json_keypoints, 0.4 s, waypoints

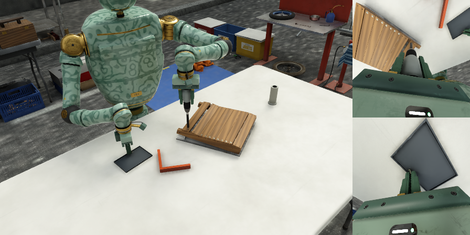R 429 -138 19, 0 1 -100, 99 -14 0, 3. L 471 146 224, 0 0 -100, -50 -87 0, 36. Base. Camera 1468 -292 893, -77 30 -57, 40 92 -6
{"right": {"points": [429.5, -138.6, 139.1, 417.7, -136.0, 19.1, 440.6, -139.3, 19.0]}, "left": {"points": [470.9, 146.0, 344.4, 457.0, 121.7, 224.3, 485.1, 170.5, 224.4]}, "base": [0.0, 0.0, 0.000]}

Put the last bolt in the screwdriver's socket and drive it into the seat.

{"right": {"points": [437.3, -132.1, 138.6, 423.8, -129.2, 18.6, 450.3, -133.0, 18.5]}, "left": {"points": [474.8, 147.6, 343.9, 463.0, 127.4, 224.0, 486.1, 167.5, 223.9]}}
